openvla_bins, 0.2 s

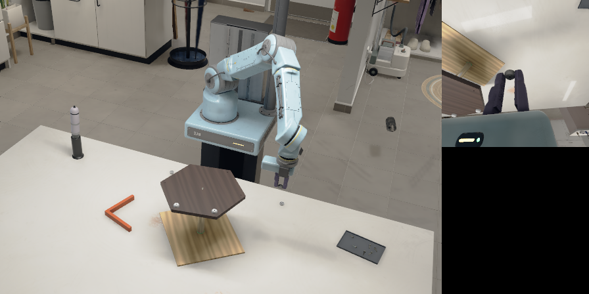R 205 123 1689, -5 83 56, 95 22 -23, 18. Base. Camera 1266, 6 -83 -56

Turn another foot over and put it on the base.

92 127 123 130 101 110 50 128 128 128
